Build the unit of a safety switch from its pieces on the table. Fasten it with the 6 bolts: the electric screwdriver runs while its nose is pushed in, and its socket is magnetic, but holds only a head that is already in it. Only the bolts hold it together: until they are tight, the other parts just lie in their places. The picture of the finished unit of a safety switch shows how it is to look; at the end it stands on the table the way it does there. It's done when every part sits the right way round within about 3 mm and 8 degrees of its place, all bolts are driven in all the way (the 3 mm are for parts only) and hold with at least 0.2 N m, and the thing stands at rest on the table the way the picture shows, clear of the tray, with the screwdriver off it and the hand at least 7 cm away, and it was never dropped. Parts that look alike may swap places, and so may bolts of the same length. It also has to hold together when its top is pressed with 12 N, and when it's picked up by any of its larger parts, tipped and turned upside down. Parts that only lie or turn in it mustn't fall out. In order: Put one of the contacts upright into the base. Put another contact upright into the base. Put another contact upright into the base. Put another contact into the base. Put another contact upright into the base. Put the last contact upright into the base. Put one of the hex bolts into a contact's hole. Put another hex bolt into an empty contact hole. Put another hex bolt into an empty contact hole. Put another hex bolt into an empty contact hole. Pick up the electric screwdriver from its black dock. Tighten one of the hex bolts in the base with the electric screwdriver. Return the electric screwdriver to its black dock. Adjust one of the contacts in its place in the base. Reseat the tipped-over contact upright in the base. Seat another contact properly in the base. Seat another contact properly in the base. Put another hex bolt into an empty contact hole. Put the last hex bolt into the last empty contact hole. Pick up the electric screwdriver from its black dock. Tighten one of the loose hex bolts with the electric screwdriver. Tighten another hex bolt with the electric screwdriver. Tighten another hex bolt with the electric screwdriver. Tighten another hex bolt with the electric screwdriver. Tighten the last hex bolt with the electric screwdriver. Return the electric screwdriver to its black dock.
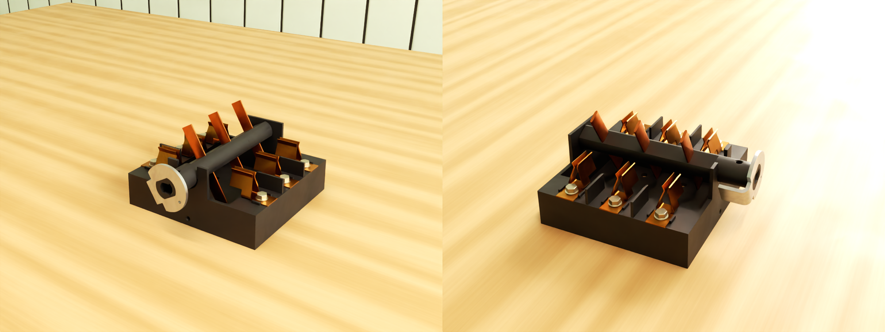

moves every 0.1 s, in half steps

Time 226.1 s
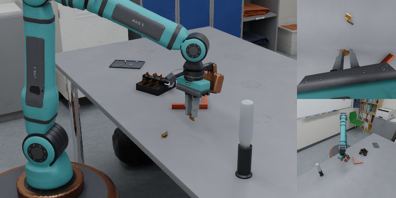C524 R524677623496600496440501580018

R512496598517574469500
R513496596513574468500
R511494594510572467500
R509496595506572468500
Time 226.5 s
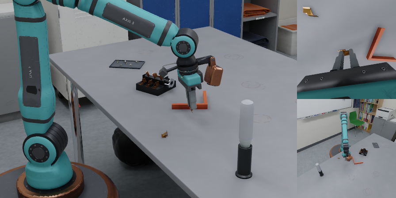C524 R526677639513599502479501598018

R509496597504574466500
R510498599500572467500
R511496594496568468500
R513494587495564470500
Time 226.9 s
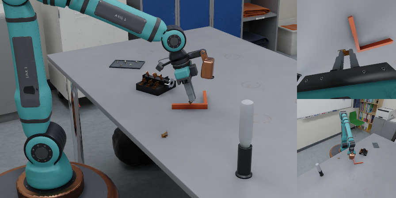C524 R528676656530595492522501598018

R512494582491560471500
R511492578489560474500
R509494578488560476500
R509494580484562477500
